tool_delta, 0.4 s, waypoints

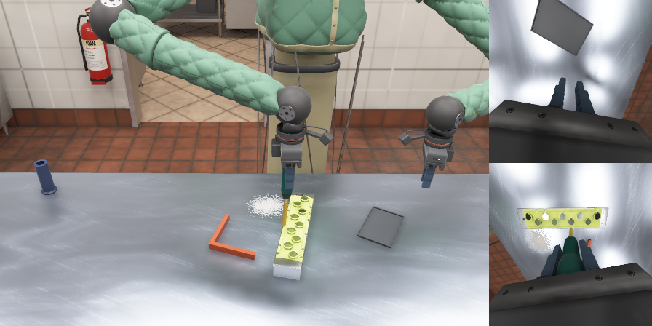R 110 661 900, 2 100 0, -2 0 -100, 34. L 498 726 980, 0 100 -1, 27 1 96, 19. Base. Camera 877, 0 56 83, 100 0 0

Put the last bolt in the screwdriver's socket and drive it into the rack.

R499501511500500500466 L500500500 B500500500
